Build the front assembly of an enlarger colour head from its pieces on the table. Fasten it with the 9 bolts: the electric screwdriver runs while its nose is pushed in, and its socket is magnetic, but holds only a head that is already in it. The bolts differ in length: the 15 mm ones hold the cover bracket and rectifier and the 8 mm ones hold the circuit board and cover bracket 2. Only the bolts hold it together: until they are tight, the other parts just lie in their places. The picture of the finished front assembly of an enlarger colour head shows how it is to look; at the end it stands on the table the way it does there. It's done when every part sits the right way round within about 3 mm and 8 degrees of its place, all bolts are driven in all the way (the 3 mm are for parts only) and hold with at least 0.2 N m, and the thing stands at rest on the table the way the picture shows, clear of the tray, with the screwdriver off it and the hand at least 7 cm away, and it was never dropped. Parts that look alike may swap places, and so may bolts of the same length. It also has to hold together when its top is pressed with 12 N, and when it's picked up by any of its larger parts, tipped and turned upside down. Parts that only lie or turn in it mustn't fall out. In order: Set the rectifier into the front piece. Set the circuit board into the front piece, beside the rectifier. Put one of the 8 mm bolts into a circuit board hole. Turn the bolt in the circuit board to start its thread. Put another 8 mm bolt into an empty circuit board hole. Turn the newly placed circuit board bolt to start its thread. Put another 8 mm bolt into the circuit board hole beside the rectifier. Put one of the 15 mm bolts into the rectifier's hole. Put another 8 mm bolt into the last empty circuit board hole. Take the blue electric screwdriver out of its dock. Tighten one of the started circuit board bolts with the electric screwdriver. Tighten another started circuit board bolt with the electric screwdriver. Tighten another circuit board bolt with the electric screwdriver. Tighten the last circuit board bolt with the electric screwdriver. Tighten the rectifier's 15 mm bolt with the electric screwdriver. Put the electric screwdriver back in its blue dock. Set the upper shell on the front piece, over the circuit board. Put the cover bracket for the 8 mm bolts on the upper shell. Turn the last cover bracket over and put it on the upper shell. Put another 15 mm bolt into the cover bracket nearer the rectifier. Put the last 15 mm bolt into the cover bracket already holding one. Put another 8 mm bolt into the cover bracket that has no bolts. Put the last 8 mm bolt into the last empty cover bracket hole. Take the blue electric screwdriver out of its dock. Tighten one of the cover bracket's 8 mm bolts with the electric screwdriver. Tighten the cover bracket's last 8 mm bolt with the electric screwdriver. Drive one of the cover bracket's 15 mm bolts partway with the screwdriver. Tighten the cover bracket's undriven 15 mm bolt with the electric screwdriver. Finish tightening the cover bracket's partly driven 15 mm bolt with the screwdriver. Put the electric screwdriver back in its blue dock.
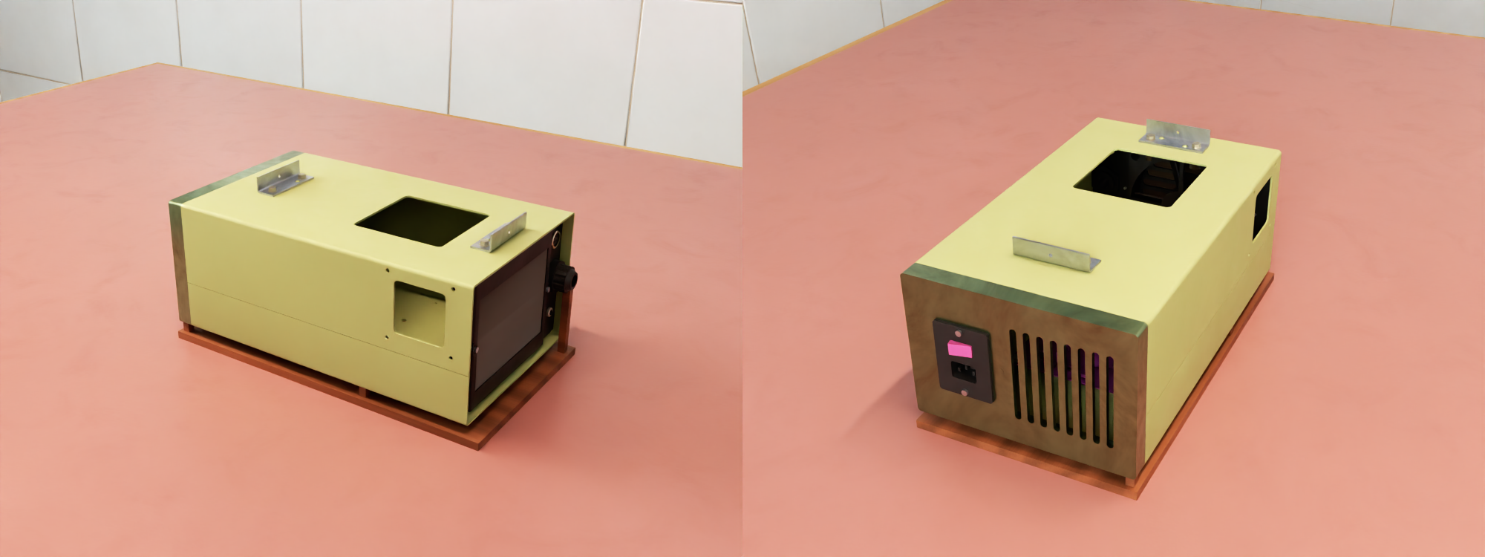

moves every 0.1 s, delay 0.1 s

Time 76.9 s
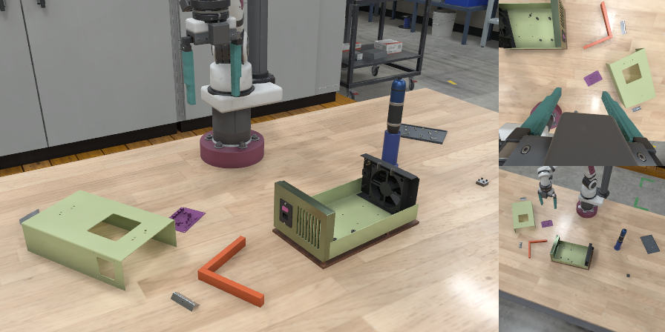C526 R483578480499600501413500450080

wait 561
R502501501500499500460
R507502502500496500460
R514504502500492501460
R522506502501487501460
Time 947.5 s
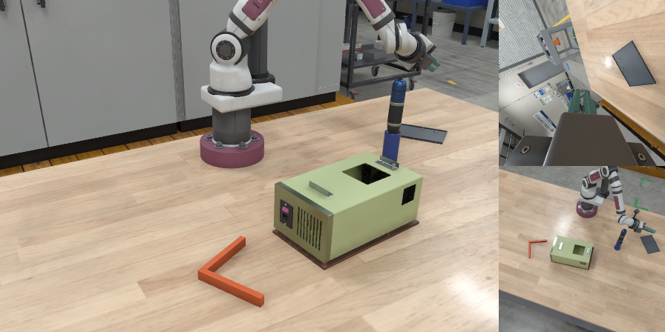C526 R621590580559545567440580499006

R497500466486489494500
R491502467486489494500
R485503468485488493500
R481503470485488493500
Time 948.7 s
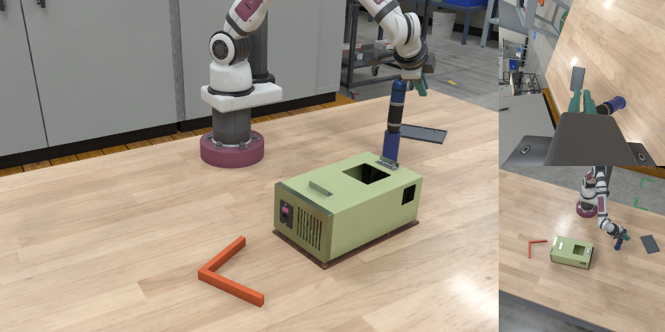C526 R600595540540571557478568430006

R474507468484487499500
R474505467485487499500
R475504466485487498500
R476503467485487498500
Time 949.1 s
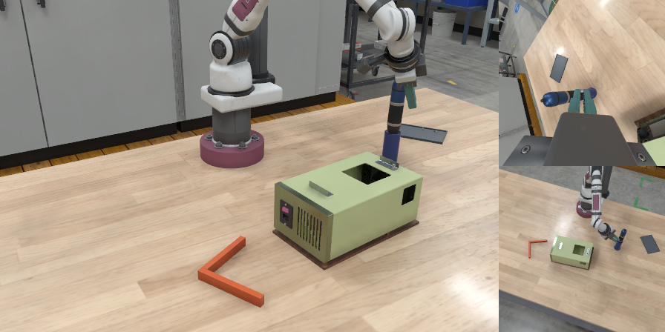C526 R590598526533582547494552415006

R476503467485487499500
R477502466485487499500
R477502465485487499500
R476503464484486500500
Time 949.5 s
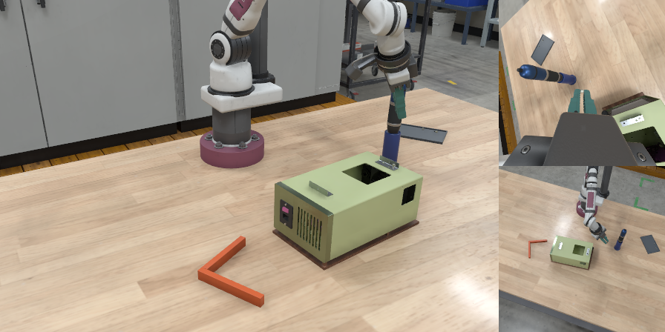C526 R580598512528589535512533406006

R476503464484487500500
R476502465485487500500
R479506470487489500500
R484512476489491501500
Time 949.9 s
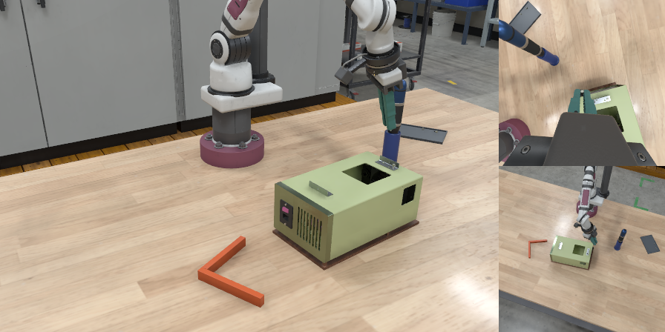C526 R570599497524595521530513405006

R490519484492494501500
R495523492496496500500
R498522497
R500518499
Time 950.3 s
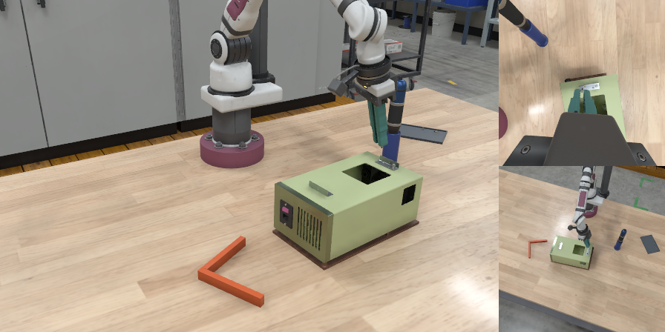C526 R567607492522596514537505407006

R501512500
hold
hold
hold
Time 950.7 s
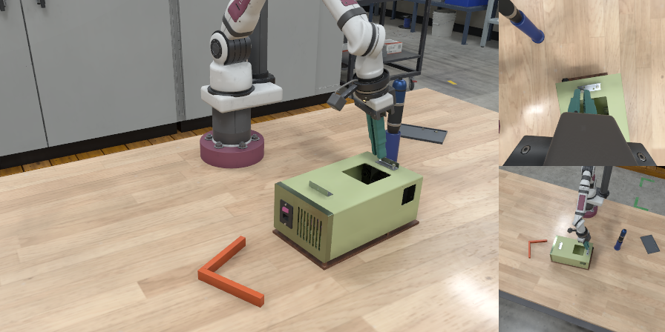C526 R567611491522596514537505407006

hold
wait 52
R500500500499500500500
R499501501
R499502501498501500500
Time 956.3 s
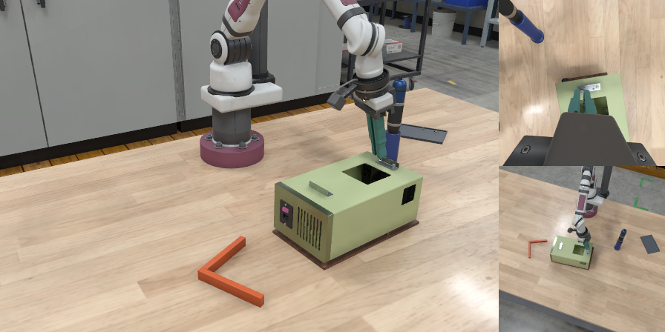C526 R567611492522597513537504407006

R499502501
R499502501499500499500
R500501501499500499500
hold
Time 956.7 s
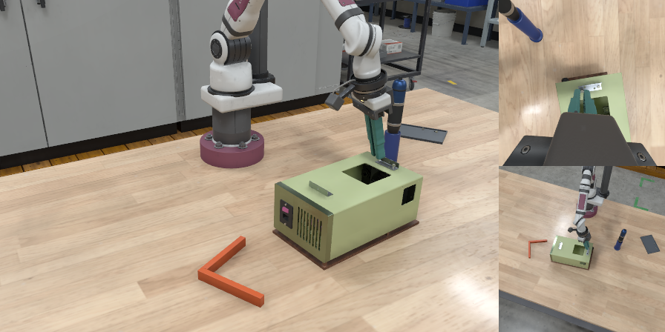C526 R567612492523597511536502407006

hold
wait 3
R500500500500500501500
R500500500500501502500
R500501500499501502500
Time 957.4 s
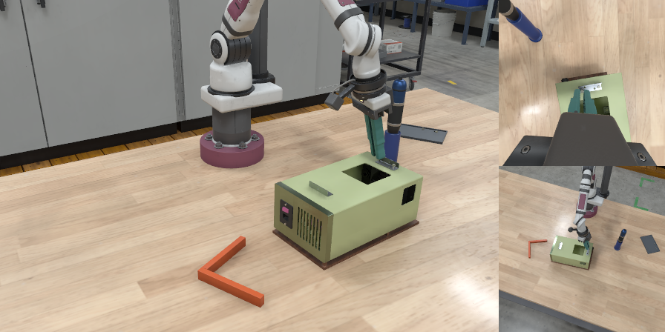C526 R567612492523597511536502407006

R500502500
R500502500
R500503500
R500503500
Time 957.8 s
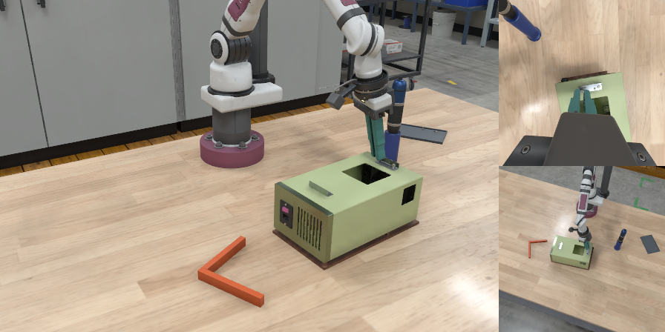C526 R567613492521597510535502407006

R499503500
R500502500
R500502500
R500502500
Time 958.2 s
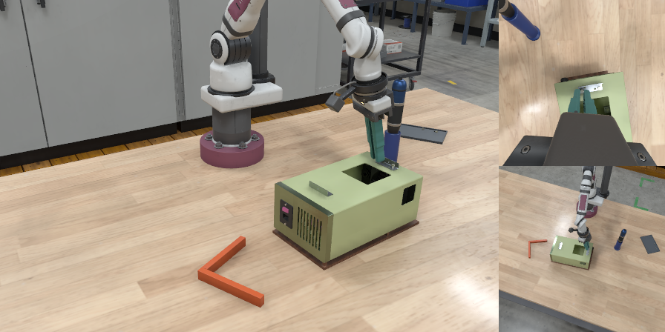C526 R567614492521597510535502407006

R500502500
R500502500
R500502500
R500502500
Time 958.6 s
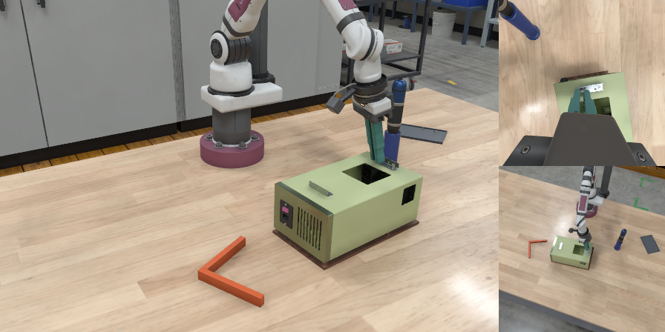C526 R567615492521597510535502407006

hold
hold
hold
hold
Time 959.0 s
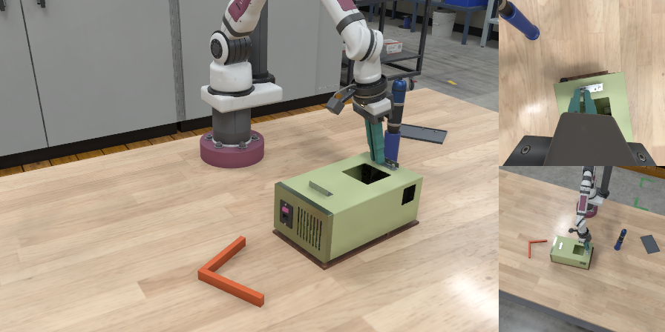C526 R567615492522597510535501406006

hold
hold
hold
R500501500500500500500
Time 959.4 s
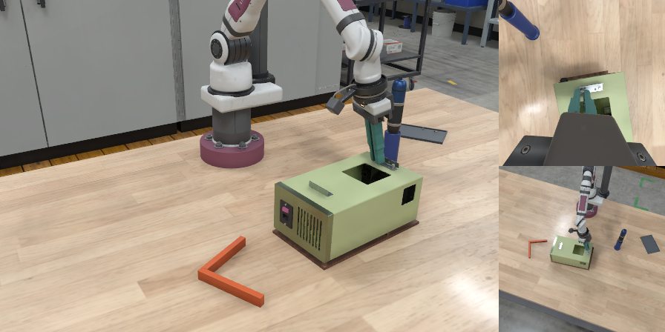C526 R567615492522597510535501406006

hold
R500501501501500500500
R500501501502500500500
R500501501502500501500
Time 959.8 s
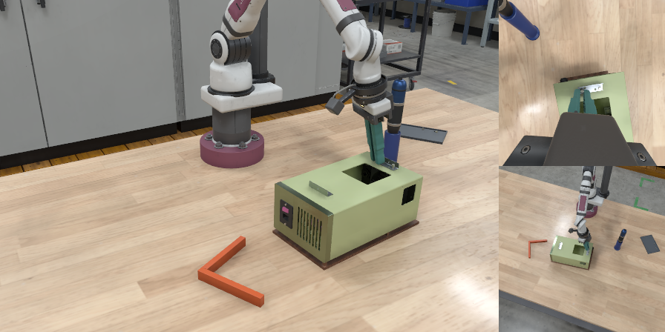C526 R567615492522597511535502406006

hold
R499502501500499502500
R499502501499500501500
hold
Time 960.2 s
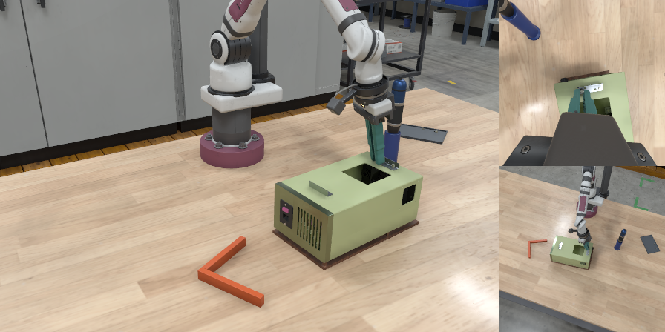C526 R567615492521597511536503407006

R499502500499500500500
R500501500499500499500
R500501500500500499500
hold
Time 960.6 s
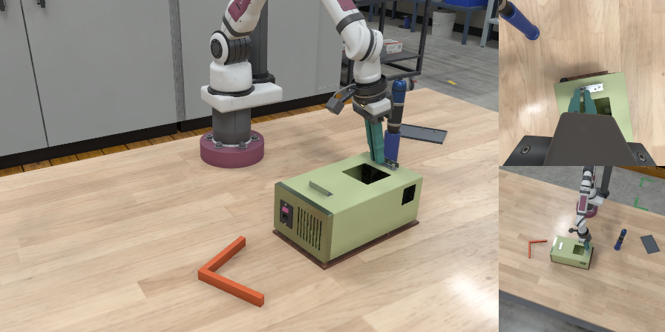C526 R567615492522597510535501406006

R500501500501500500500
hold
R500501500500500501500
hold
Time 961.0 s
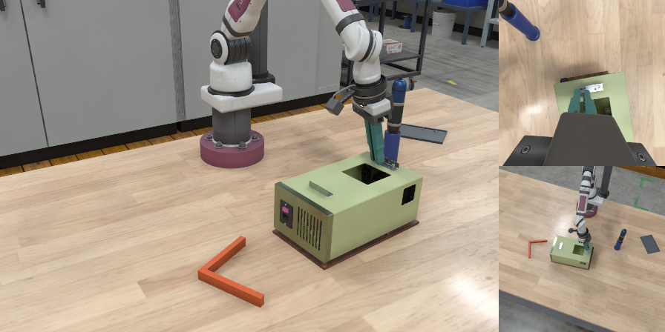C526 R567615492522597510535502406006

hold
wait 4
R500501500500500500514
R500501500500500500505
hold
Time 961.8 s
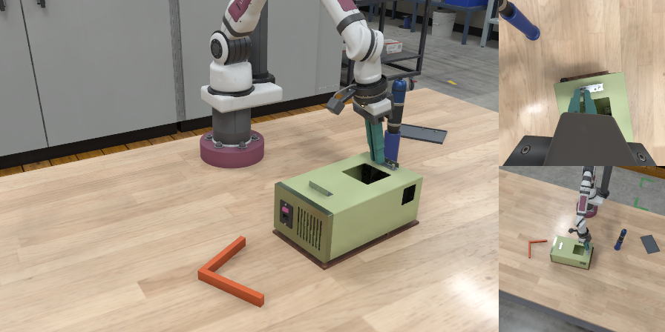C526 R567615492521597510535502407007

hold
hold
hold
hold
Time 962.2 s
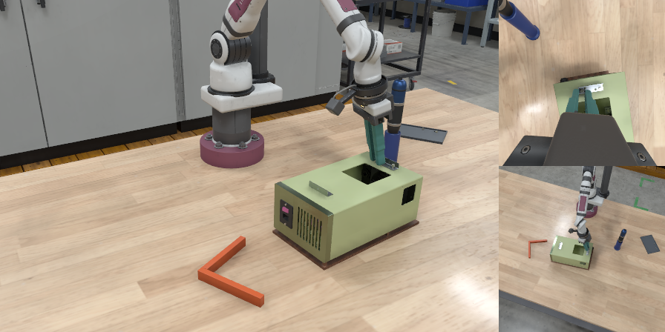C526 R567615492521597510535502406011

hold
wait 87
R500499500
R500494501
R500486501
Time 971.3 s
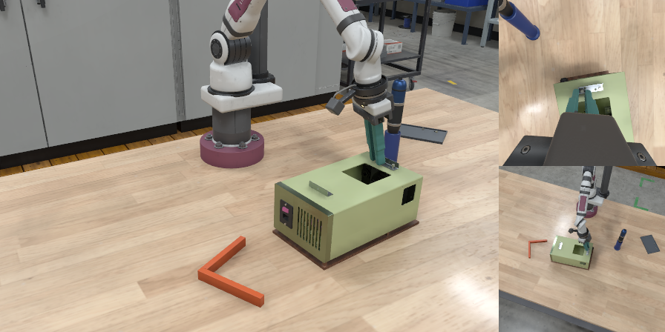C526 R567614492521597510535502406011

R502477502500499501500
R506473506500498501500
R516479516501495502500
R526490528501492504500
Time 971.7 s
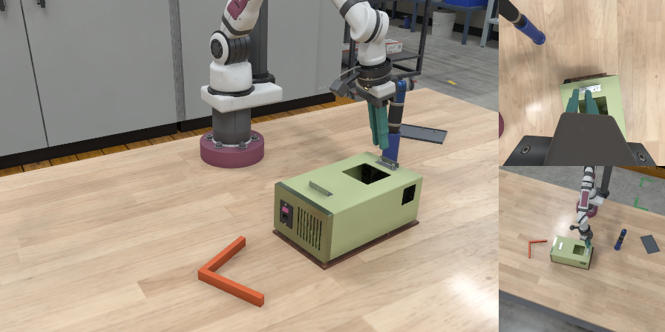C526 R569605495519597511538503408011

R533500536501490505500
R536506540501490505500
R536509541501490504500
R536510541500490504500
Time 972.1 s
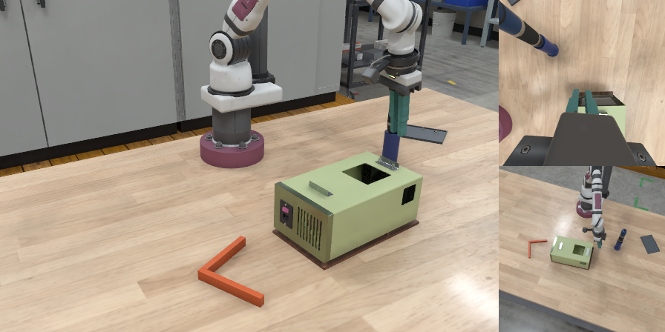C526 R583606511510599513550507414011

R535509541500490503500
R533508542500490503500
R532508543500490503500
R532509544500490503500
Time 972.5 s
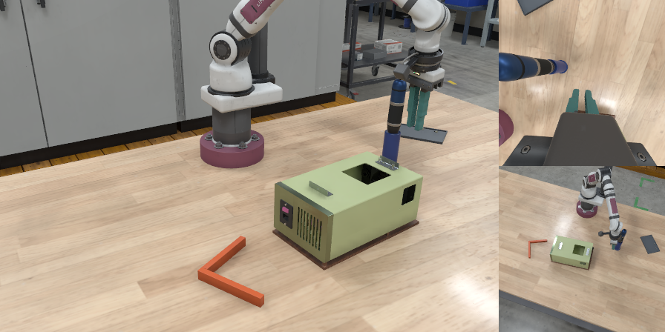C526 R597610528502599513562509422011

R531510545499490502500
R530510545499490502500
R527512546499490502500
R525514547499491501500
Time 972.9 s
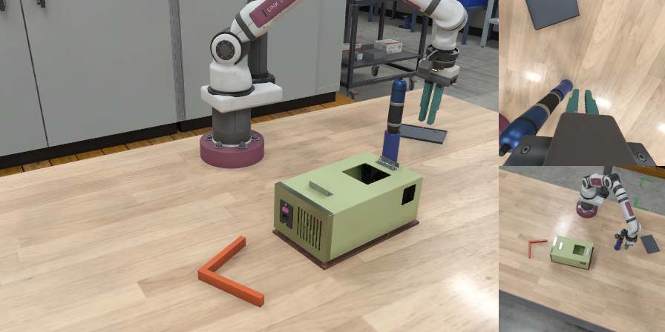C526 R608614546496599511572511431011

R524515548498491500500
R524515550498491500500
R522515551498491500500
R520515551499490499500
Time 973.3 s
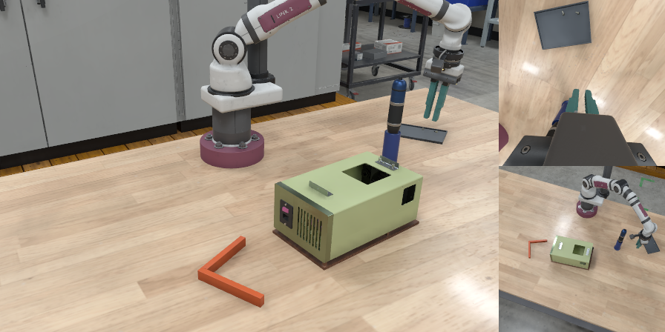C526 R617619566493600506580510440011

R519515551499490498500
R518515550498491498500
R516515550498491498500
R514515549498491497500
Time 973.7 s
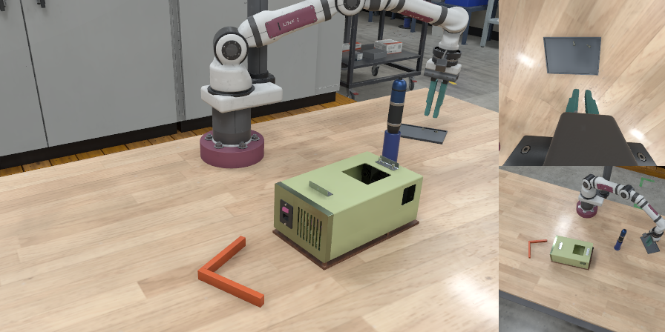C526 R624625586493600502587507451011

R511516547498491496500
R509517543499492496500
R505521533499494496500
R503525520
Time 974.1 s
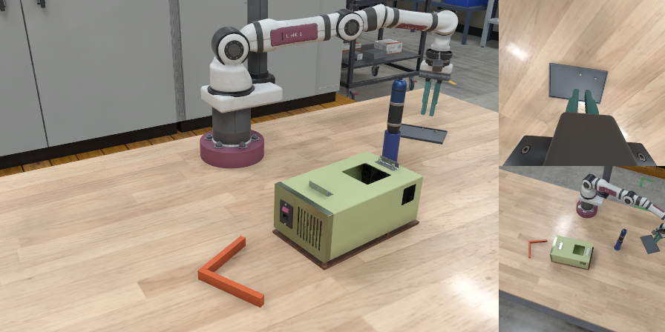C526 R627632603498600498592501461011

R501524510
R501519504501499499500
R501511502
R501504500
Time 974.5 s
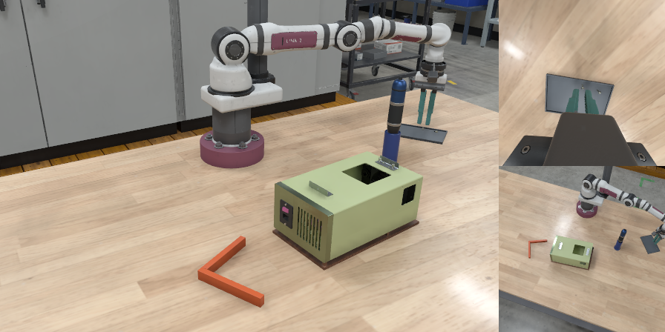C526 R627640606499600498593500462011

hold
hold
hold
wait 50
R500502500
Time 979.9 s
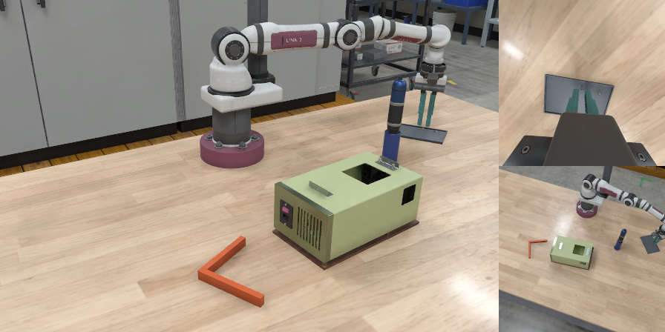C526 R627640606499600499593500462011

R500504500
R500508499
R500509499
R500508499
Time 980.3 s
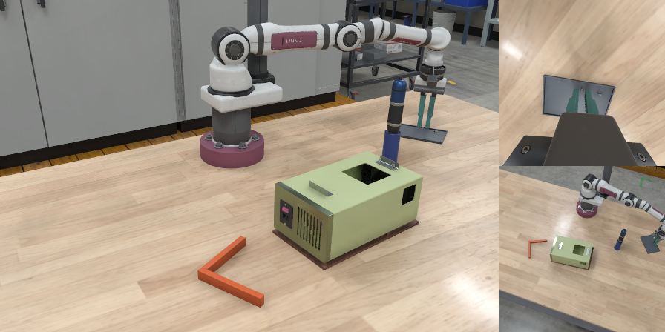C526 R627643606499600499593500462011

R500505499500500500489
R500503499
hold
hold
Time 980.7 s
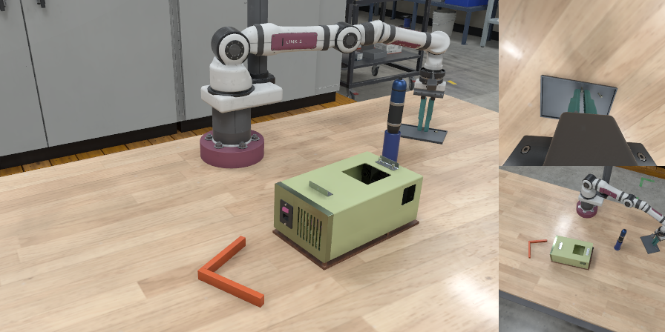C526 R627644605499600499593500462006

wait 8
R500498500500501500500
R500493500500502500500
R499491500500506500500
R498494499500513501500
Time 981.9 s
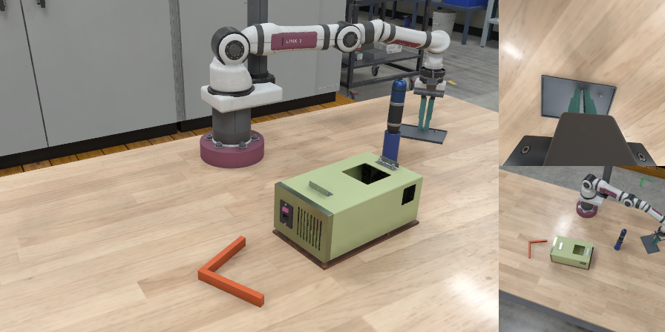C526 R627642605500600499592500461006

R497498499500517501500
R496499499500518501500
R496499499500518500500
R496500499499519500500
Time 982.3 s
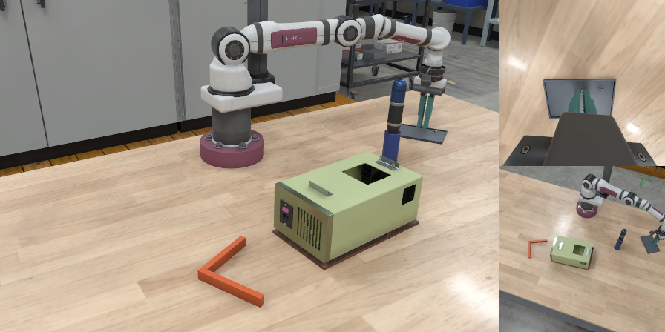C526 R626641605498600499580501440006

R496501499500518500500
R496502500500517500500
R497504500500513500500
R499507500500507500500
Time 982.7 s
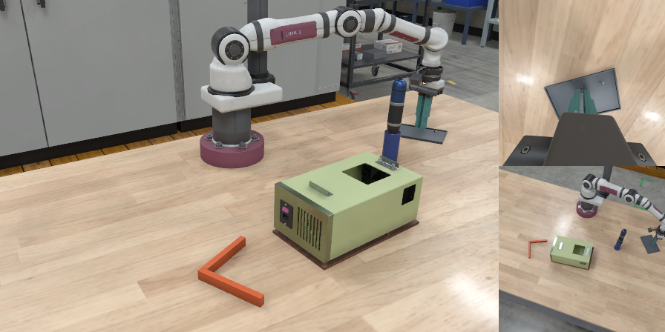C526 R624642604498600499563500422006

R500506500500503500514
R500503500500501500506
R500501500
hold
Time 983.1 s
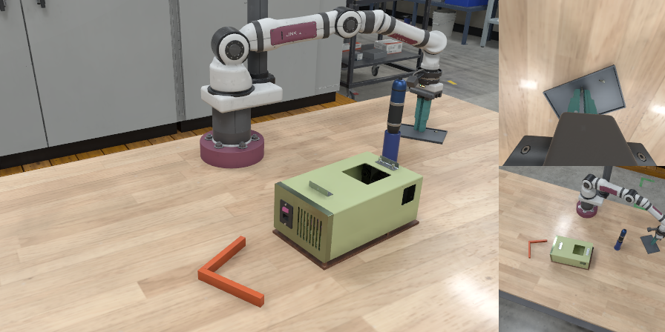C526 R624644604498600499559500420012

hold
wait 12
R499496500501501500500
R498491501502503501505
R495490502505508502500
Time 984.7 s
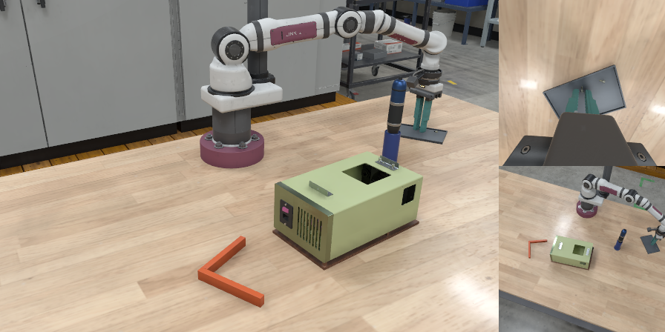C526 R624643604498600500559501419012

R492492503508513504500
R490494504509516505500
R490496505510516506500
R491497505510516506500
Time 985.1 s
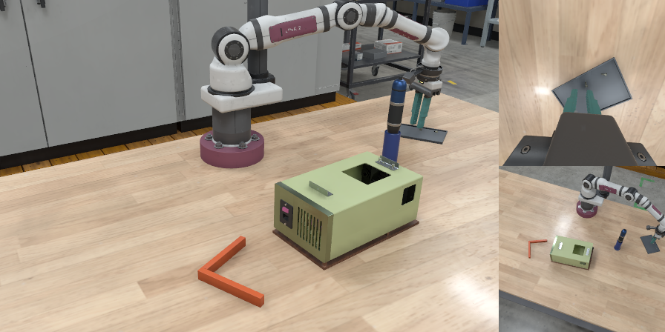C526 R621640606494599511543512410017

R492497505510516506500
R493497505510515506500
R494498504510515506500
R495498504510515506500
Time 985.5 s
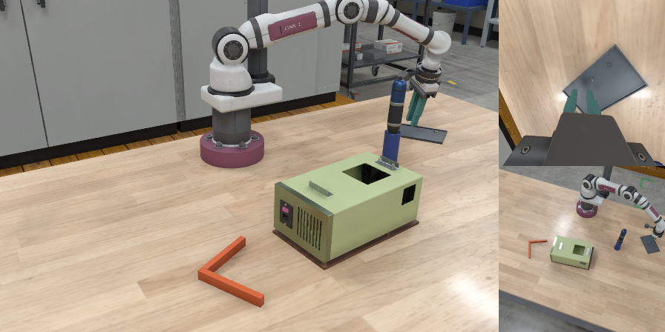C526 R618639607490596526521528406017

R496498504510516507500
R497498505510516507500
R498498505510515507500
R499498506510515506500
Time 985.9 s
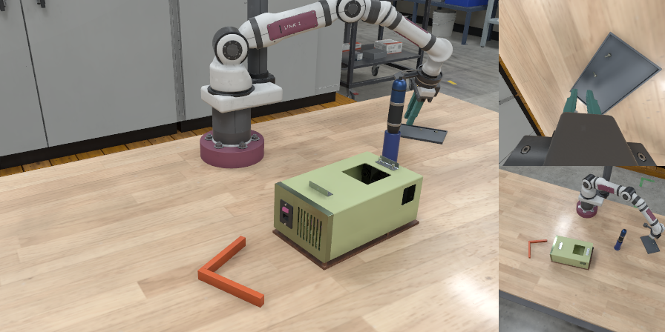C526 R616638609489590542496541409017

R498499506510515507500
R499498505510515507500
R499498505510515506500
R500498505510516506500
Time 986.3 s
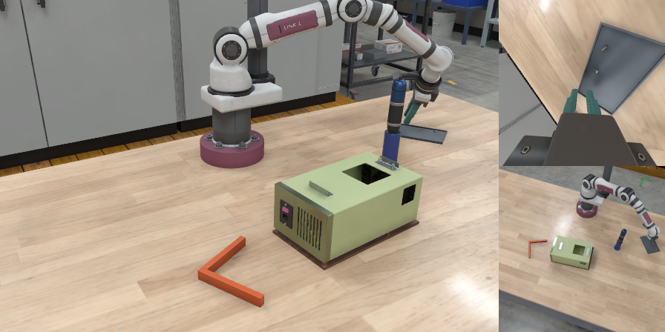C526 R616637612491583556473552419017

R501499505510516507500
R501499505510515507500
R502499504509515507500
R502499504509516506500
